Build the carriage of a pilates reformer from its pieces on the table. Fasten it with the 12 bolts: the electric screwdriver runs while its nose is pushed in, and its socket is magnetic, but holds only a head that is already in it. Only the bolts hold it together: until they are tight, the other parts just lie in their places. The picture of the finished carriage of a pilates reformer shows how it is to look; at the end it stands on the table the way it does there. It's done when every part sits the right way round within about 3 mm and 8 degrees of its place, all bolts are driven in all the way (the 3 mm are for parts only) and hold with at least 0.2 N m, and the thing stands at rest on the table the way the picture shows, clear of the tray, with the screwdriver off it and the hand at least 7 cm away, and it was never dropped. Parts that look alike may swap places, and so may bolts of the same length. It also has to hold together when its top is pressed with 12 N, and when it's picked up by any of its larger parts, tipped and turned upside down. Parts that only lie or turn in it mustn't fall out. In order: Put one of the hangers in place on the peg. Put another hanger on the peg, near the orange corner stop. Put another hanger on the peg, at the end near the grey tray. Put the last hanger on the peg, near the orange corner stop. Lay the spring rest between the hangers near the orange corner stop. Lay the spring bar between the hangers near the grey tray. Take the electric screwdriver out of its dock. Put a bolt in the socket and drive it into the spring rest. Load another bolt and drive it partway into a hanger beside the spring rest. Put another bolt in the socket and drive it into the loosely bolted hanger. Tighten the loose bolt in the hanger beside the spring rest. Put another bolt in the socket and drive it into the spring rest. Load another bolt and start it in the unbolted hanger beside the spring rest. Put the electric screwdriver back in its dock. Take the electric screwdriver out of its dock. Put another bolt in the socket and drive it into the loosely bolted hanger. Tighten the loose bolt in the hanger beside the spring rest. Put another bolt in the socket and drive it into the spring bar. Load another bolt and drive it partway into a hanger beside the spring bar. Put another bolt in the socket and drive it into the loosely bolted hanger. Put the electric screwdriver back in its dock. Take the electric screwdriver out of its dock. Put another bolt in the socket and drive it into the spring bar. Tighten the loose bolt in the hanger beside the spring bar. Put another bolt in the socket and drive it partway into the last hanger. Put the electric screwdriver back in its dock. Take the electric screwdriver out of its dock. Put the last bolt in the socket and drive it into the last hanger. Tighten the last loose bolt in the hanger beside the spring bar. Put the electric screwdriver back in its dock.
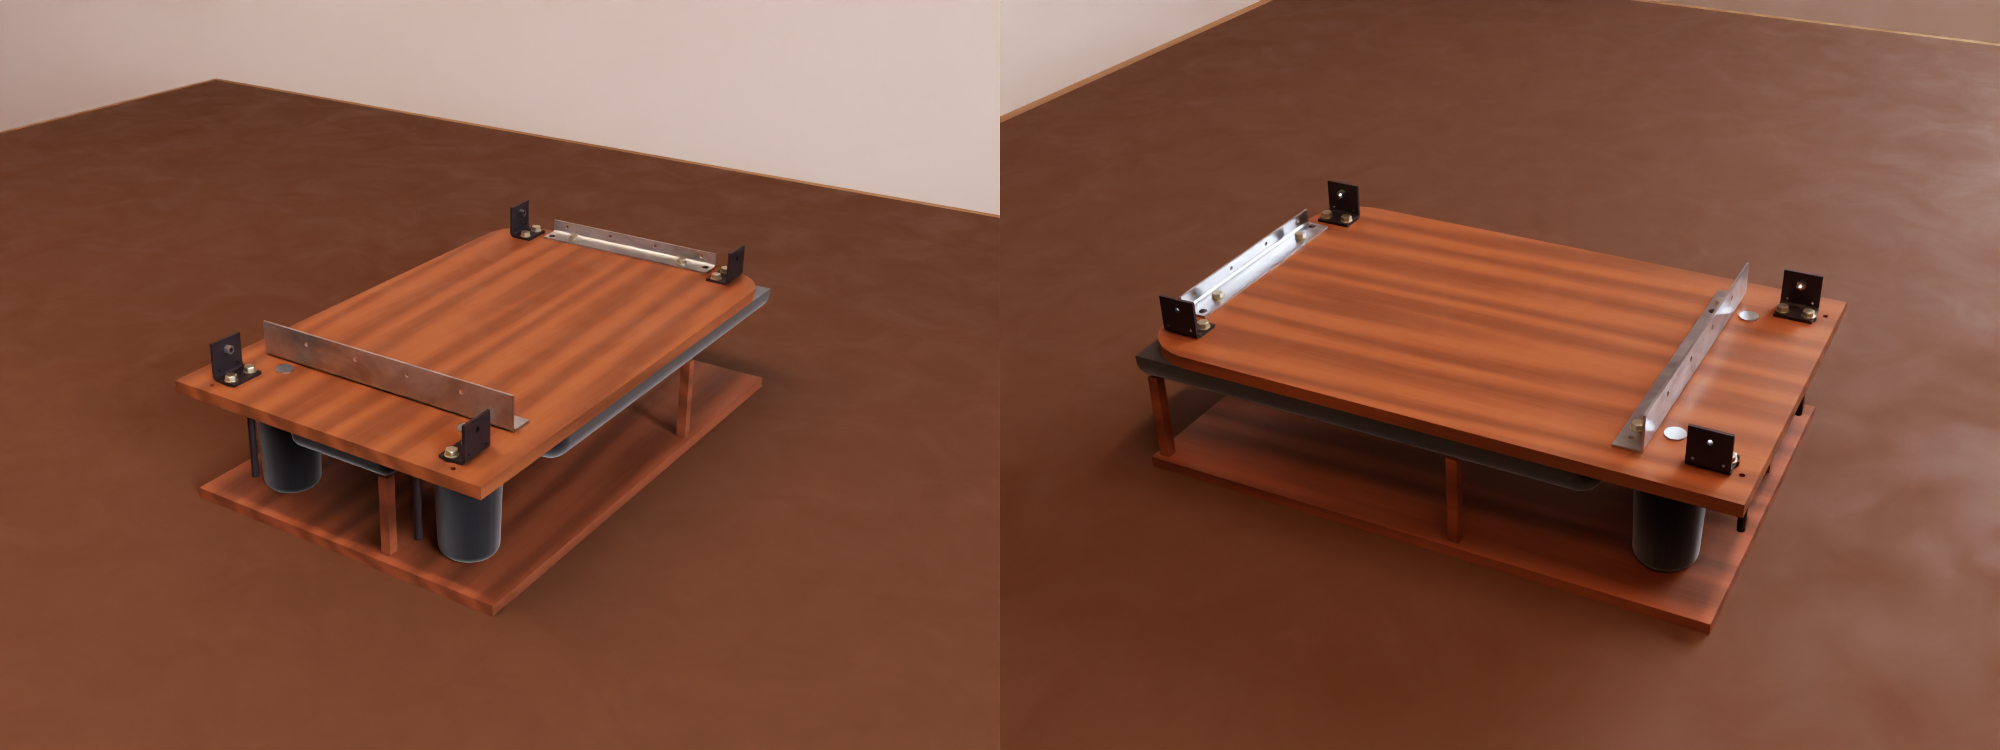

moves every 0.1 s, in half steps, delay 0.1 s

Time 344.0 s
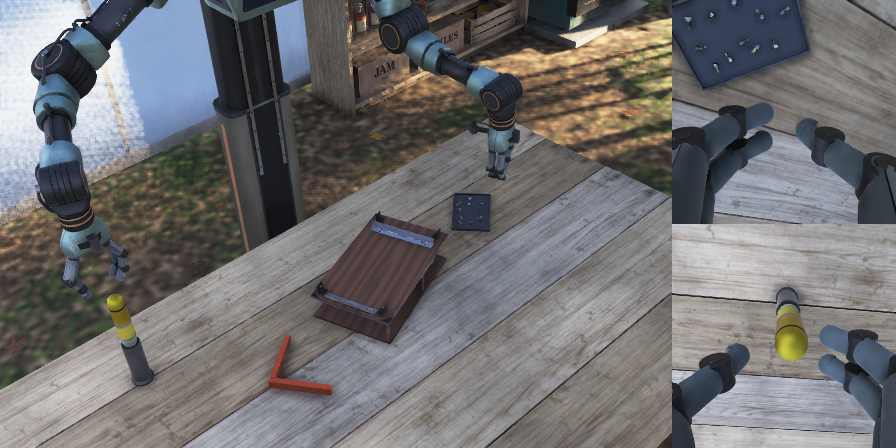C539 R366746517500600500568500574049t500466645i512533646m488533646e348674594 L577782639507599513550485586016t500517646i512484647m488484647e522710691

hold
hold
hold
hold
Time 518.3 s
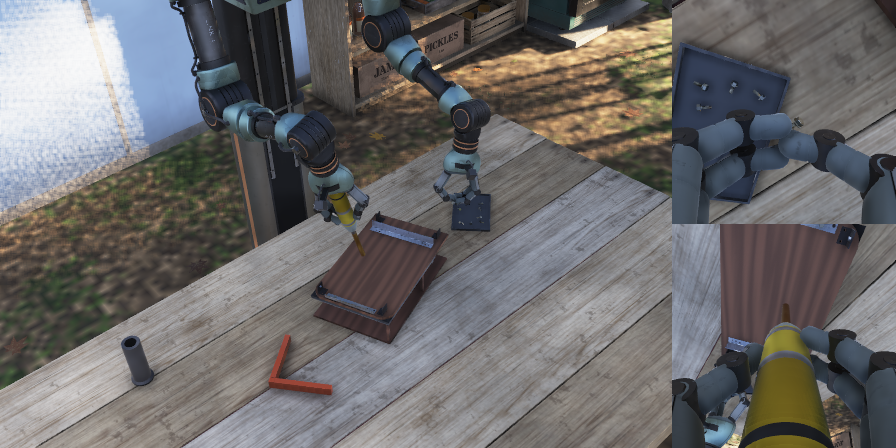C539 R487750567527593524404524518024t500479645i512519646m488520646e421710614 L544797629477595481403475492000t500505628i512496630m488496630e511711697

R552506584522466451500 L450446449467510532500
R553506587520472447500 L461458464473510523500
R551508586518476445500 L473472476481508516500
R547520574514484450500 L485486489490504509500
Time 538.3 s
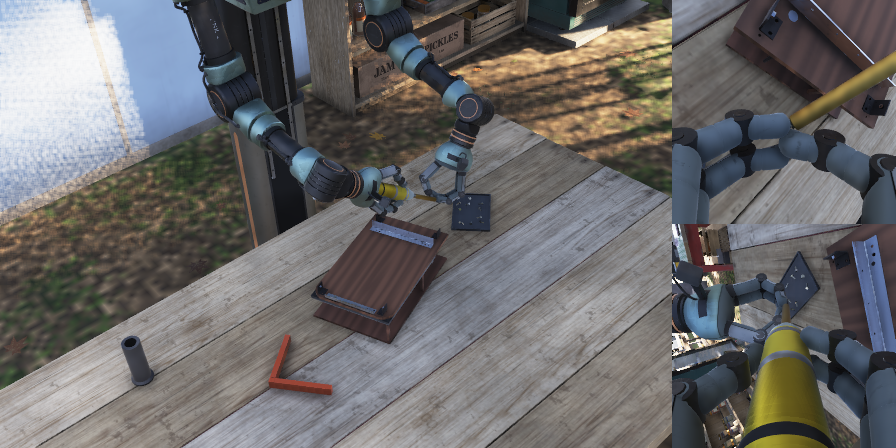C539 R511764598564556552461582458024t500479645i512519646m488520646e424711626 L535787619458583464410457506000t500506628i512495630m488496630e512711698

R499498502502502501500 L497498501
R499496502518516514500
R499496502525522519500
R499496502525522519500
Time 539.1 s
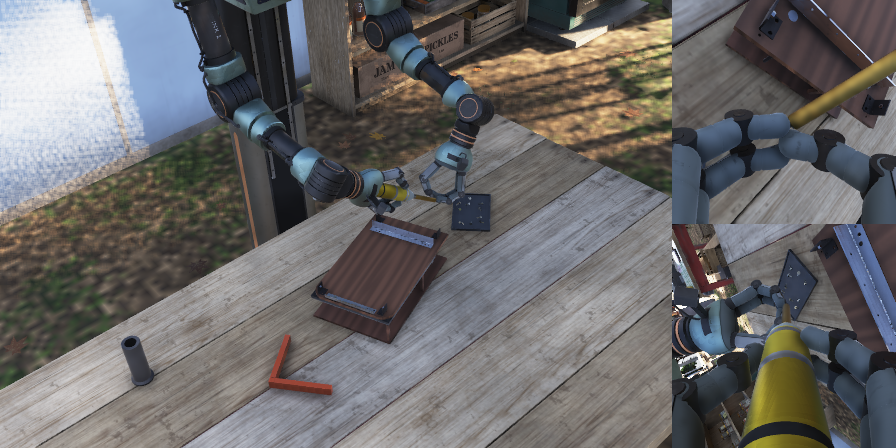C539 R512764598564557552440579487024t500479645i512519646m488520646e424711626 L535787619457583464410457506000t500506628i512495630m488496630e512711698

R499498502524522521500
R499498502525522519500
R499498502523522518500
R499498502522522520500 L497498501
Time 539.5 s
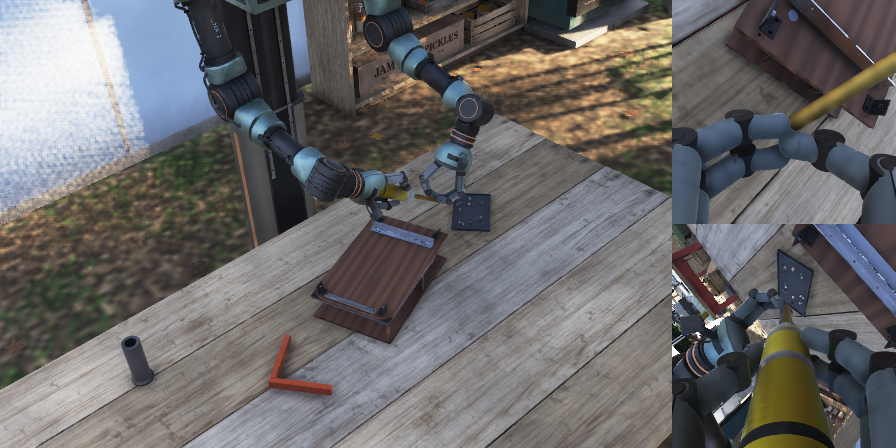C539 R512764598564557552429569512024t500479645i512519646m488520646e424711626 L535787619457583464410457506000t500506628i512496630m488496630e512711698

R499498502522522520500
R499498502523522518500
R499498502525524519500
R499498502525522519500
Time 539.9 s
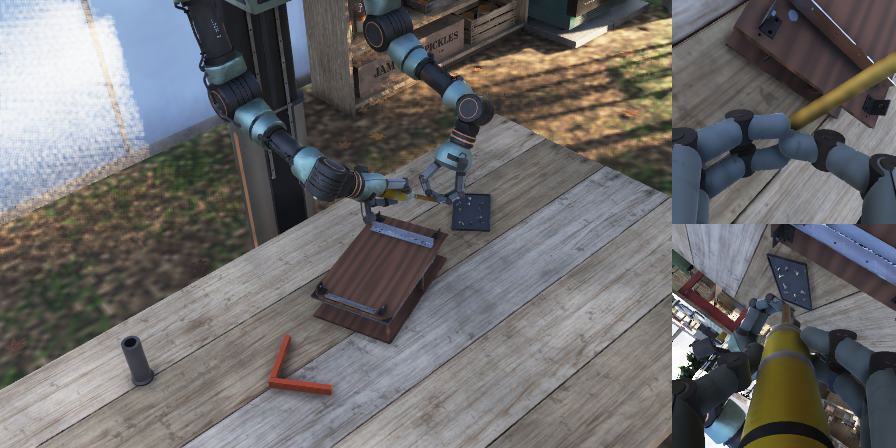C539 R512764598564557551423554536024t500479645i512519646m488520646e424711627 L535787619457583464410457506000t500505628i512496630m488496630e512711698

R499498502522522520500
R499496502519520517500
R497496501511512509500
R496494498500500500500
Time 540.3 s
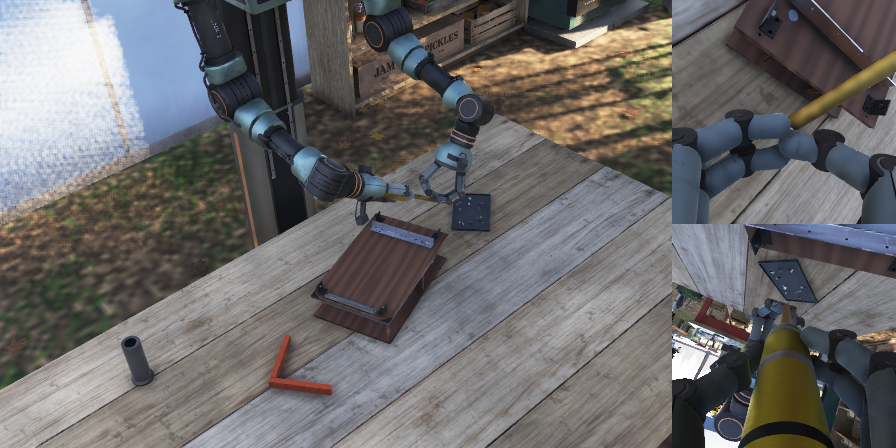C539 R512764598564558551424536555024t500479645i512519646m488520646e424711627 L535787619457583464410457506000t500505628i512496630m488496630e512711698

R492488494489490489500
R486486492480482481500 L499498502
R484484491476478479500
R484484491476478479500 L499500502
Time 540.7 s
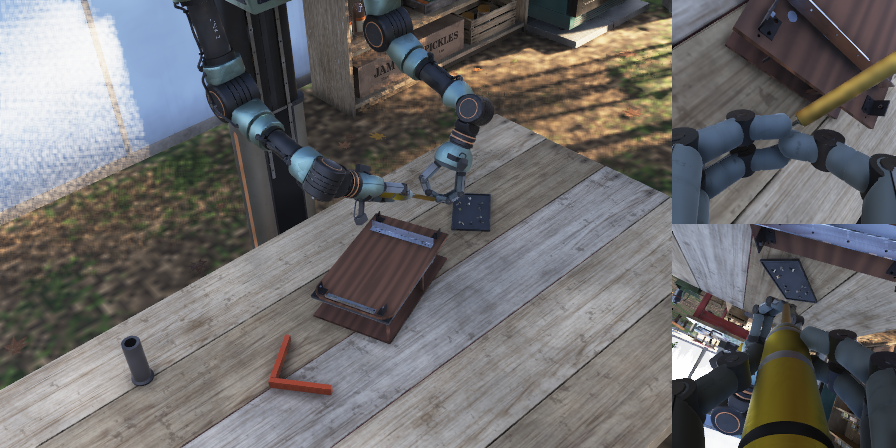C539 R510763596564557551423547543024t500479645i512519646m488520646e422712626 L535787619457583464410457506000t500505628i512497629m488496630e512711698

R487486490477480482500
R488488493481482483500
R493490497489490489500
hold
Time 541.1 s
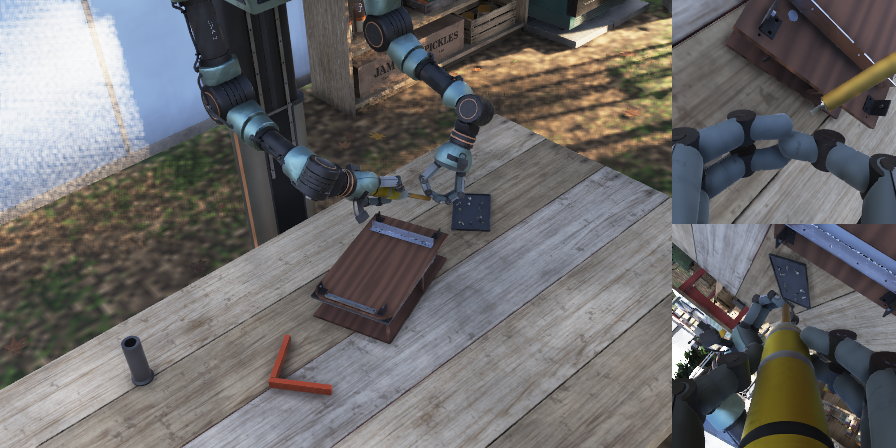C539 R508760594564557551426562524024t500479645i512519646m488520646e420712625 L535788619457583464410457506000t500505628i512497629m488496630e512711697

R499498502498500499500
hold
hold
hold
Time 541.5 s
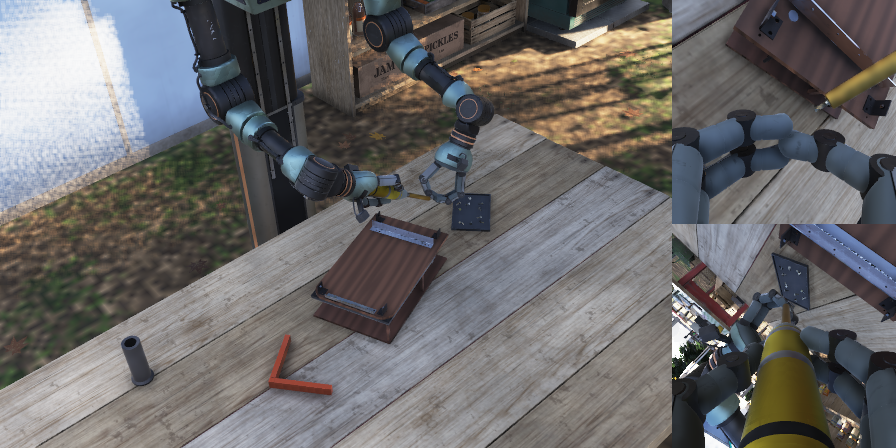C539 R508760594565557551426563523024t500479645i512519646m488520646e420712625 L535788619458583464410457506000t500505628i512497629m488496630e512711697

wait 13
R497496501
hold
hold
hold
hold
hold
hold
hold
hold
hold
hold
hold
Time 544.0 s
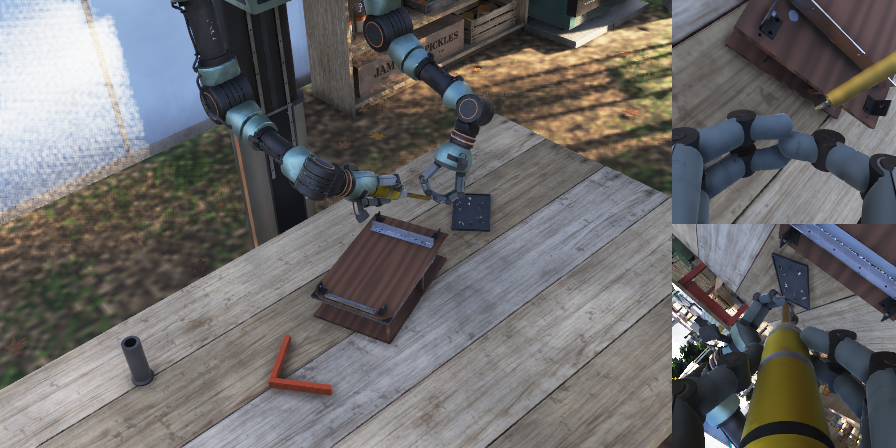C539 R508760594565557551426563523024t500479645i512519646m488520646e420712625 L535788619458583464410457506000t500505628i512497629m488496630e512711697

hold
hold
hold
hold
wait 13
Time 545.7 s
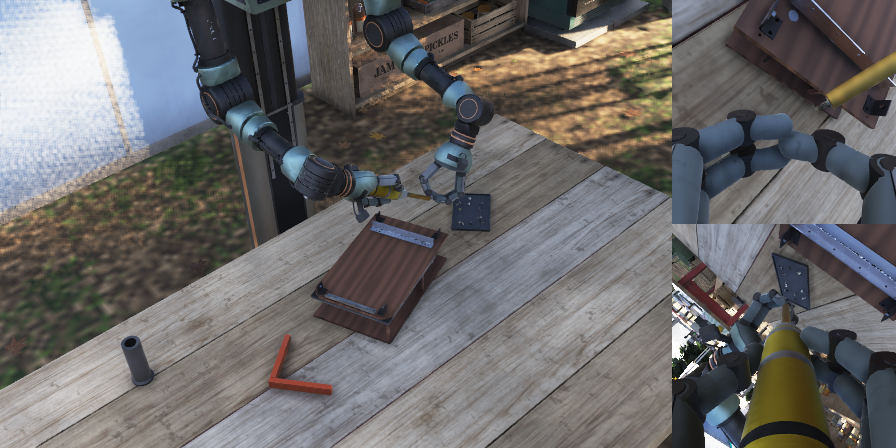C539 R508760594565557551426563523024t500479645i512519646m488520646e420712625 L535788619458583464410457506000t500505628i512497629m488496630e512711697

hold
hold
hold
hold
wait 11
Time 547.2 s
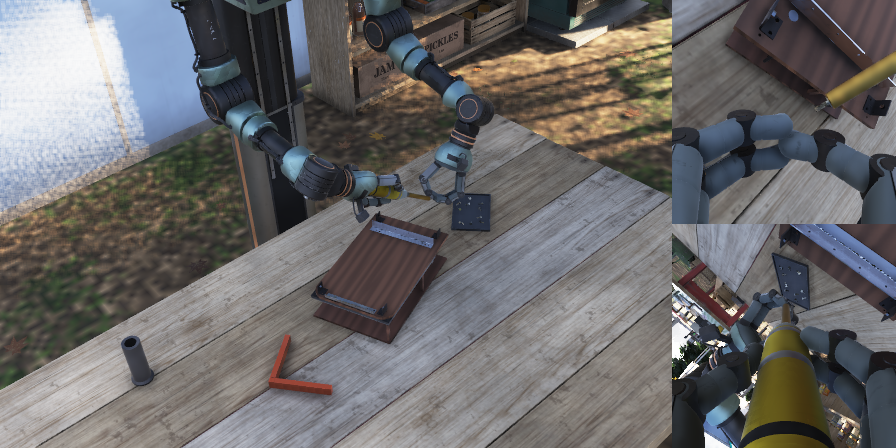C539 R508760594565557551426563523024t500479645i512519646m488520646e420712625 L535788619458583464410457506000t500505628i512497629m488496630e512711697

hold
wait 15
R496490498499500502500 L502504505502502496500m500501500
R492476494497500507500 L515516511508504486500t500502500i500497500m500498500
R479466483493500517500 L527532518513510473500t500505501i500494501m500494500
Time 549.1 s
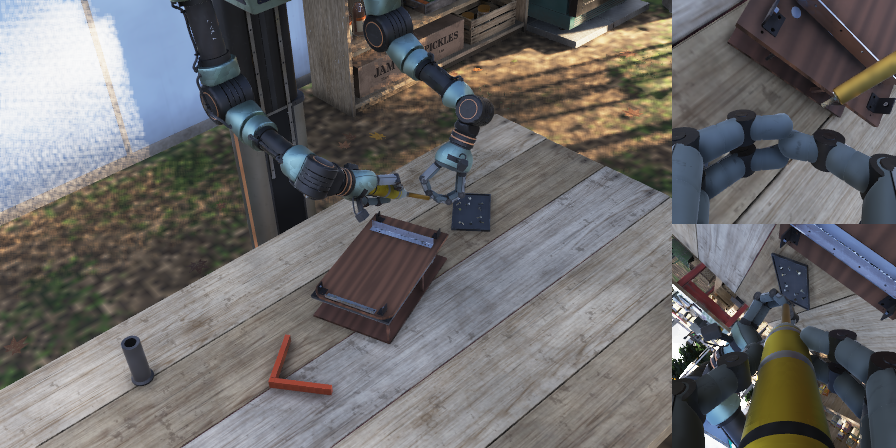C539 R507758594563559550424561523024t500479645i512519646m488520646e420712625 L536789620461586467408461507000t500506628i512496629m488496630e512711697

R458470465484502533500 L541546528520516461500t500506501i500493501m500493500
R444476451480506544500 L550552531524524453500m500495501
R439480443478512547500 L552548530525530450500
R438484435476516547500 L555540529526534448500
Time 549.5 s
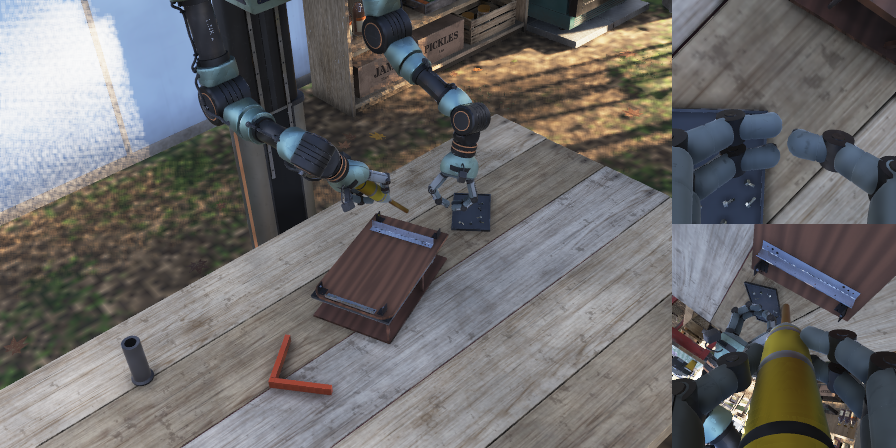C539 R496754583544581538410539520024t500479645i512519646m488520646e419712622 L547801626488598487402490519005t500512629i512490630m488490631e511710692

R440486436477518545500 L553530524524536453500
R436484435476524542500 L544526518521534459500
R439480438475526539500 L531518509514526471500
R438478440474528537500 L517510505508518482500
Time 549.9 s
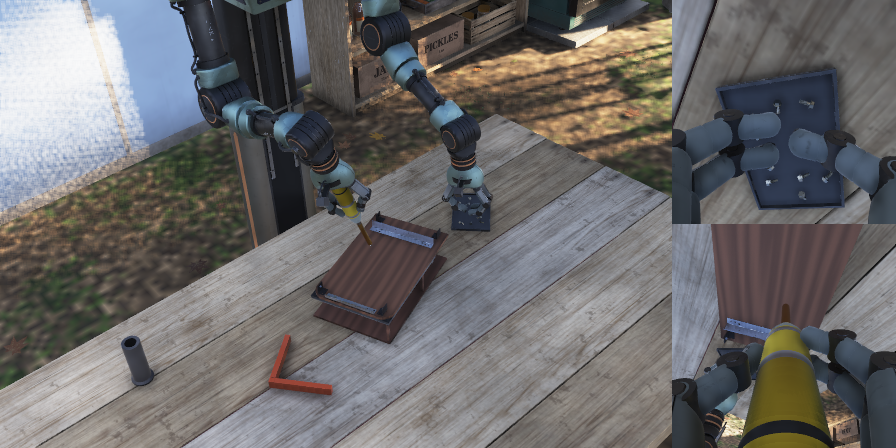C539 R482751569521596517406515531024t500479645i512519646m488520646e420711619 L558807630515599501410513543005t500512629i512490630m488490631e510709686

R442482446475530533500
R451490456480528528500
R466502473486518518500 L499498502
R481508488492510510500
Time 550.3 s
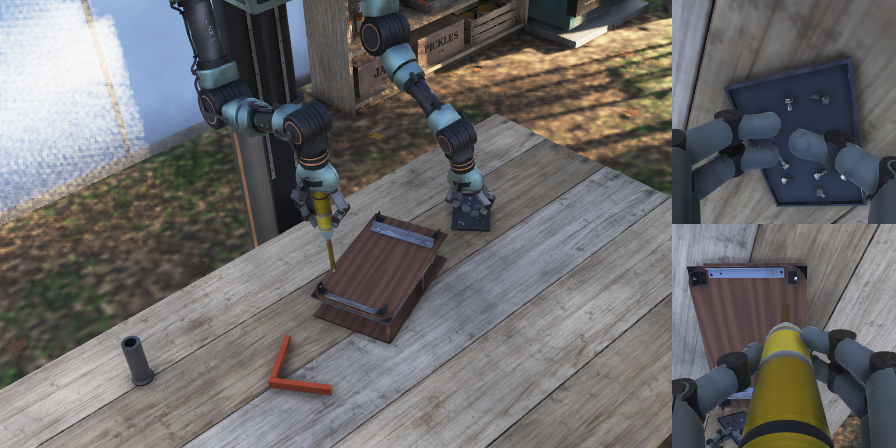C539 R472750558503600501412502547024t500479645i512519646m488520646e420711618 L559807630519598501412516546005t500512629i512490630m488490631e510709686

R491506496
hold
hold
hold
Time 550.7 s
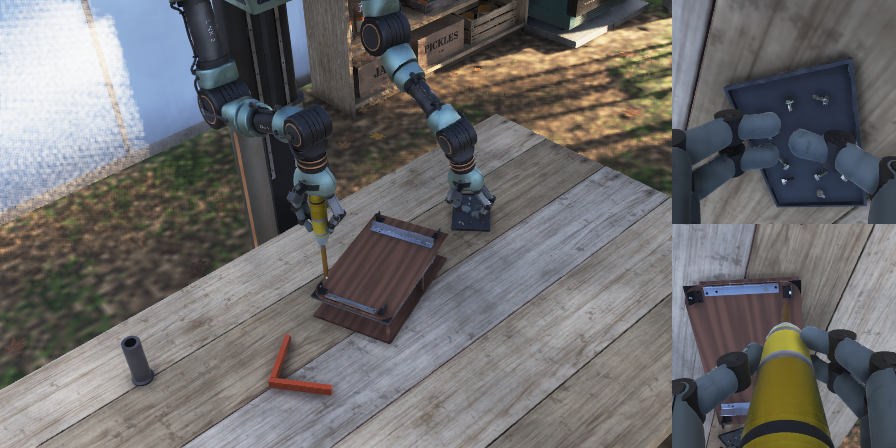C539 R470751558501600499413501549024t500479645i512519646m488520646e420711618 L559807630519598501412516545005t500512629i512490630m488490631e510709686

hold
hold
hold
hold
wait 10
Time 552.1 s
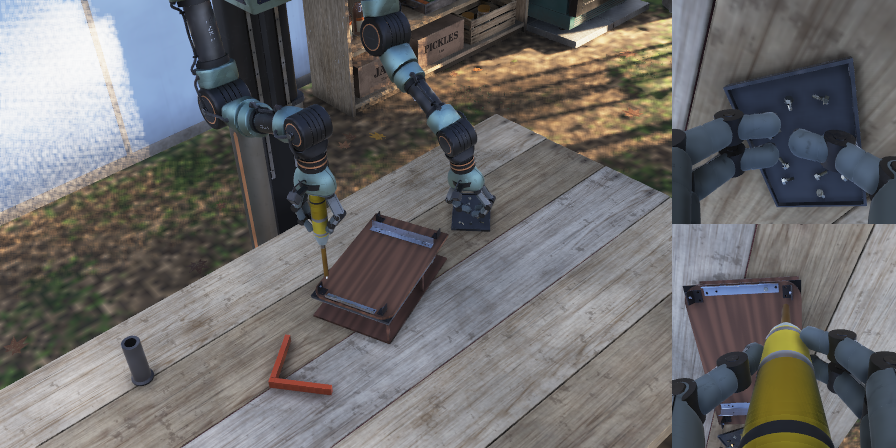C539 R470751558501600499413501549024t500479645i512519646m488520646e420711618 L559807630518598501412516545005t500512629i512490630m488490631e510709686

hold
hold
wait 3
Rm500479492
hold
